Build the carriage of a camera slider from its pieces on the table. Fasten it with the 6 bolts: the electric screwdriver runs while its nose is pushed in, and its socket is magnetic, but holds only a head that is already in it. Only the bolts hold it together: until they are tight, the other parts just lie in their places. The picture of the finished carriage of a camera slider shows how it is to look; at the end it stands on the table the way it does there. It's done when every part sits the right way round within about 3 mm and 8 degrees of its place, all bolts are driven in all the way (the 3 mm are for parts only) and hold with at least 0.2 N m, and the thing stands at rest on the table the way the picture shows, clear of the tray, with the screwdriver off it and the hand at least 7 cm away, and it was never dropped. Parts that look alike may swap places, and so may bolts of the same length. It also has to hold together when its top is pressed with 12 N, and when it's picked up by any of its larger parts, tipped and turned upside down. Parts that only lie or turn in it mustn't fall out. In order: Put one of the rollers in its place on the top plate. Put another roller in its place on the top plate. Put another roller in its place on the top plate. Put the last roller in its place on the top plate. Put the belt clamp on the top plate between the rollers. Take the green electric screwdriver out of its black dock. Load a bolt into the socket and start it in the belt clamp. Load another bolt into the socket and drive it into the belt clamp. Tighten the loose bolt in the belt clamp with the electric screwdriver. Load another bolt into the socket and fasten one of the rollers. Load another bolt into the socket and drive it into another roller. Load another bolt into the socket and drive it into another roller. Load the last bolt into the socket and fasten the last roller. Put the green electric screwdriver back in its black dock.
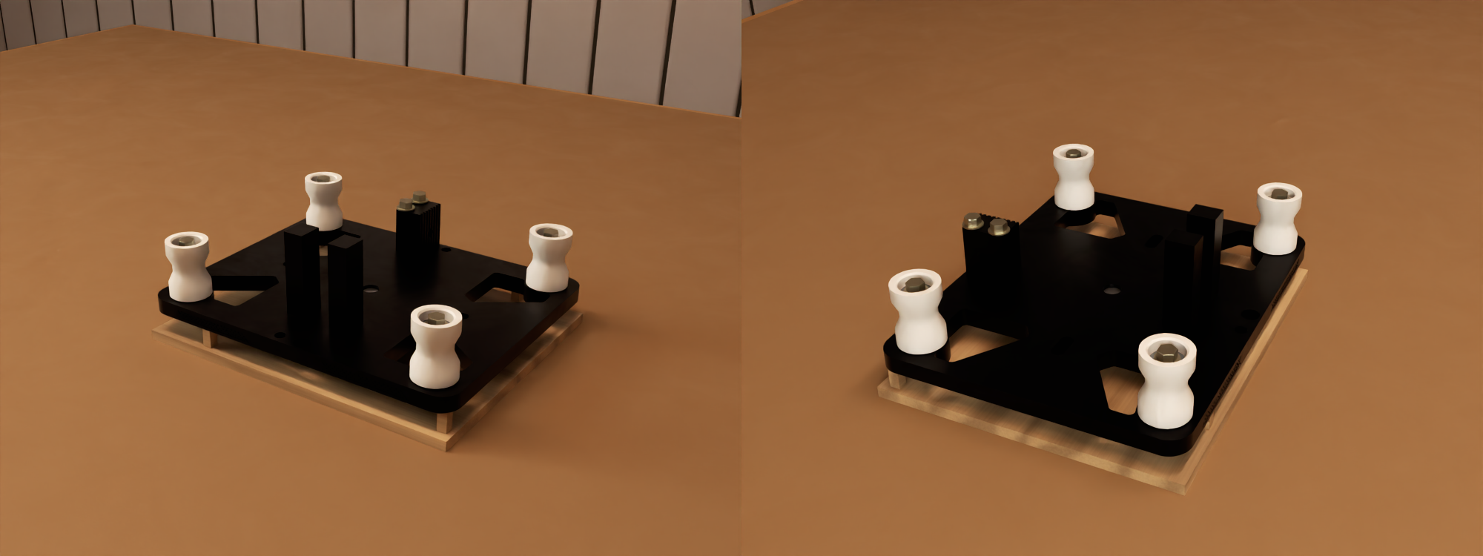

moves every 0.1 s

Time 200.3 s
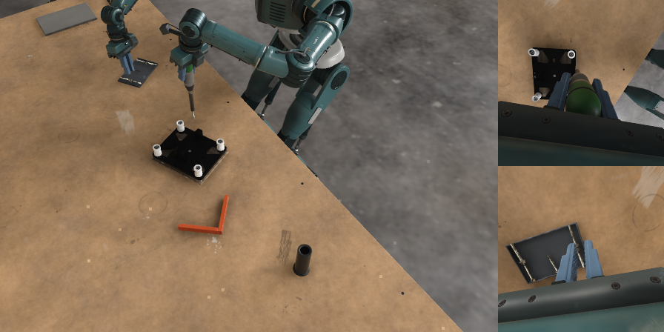C552 R384797597507599485455490411013e419727668 L448747532481596518563498577033e529718507

R481516513513493509500 L508509488
R489516509509495506500 L505508492
R495516505505497503500 L503507497
R499514502 L502507499
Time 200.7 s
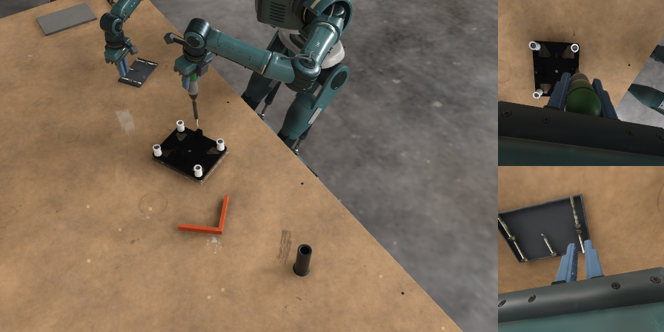C552 R379804601498600500462499407013e419728662 L451751528481596518564498577033e532720505

R500510500 L501505500
R501506500 L500503500
R501503500
hold
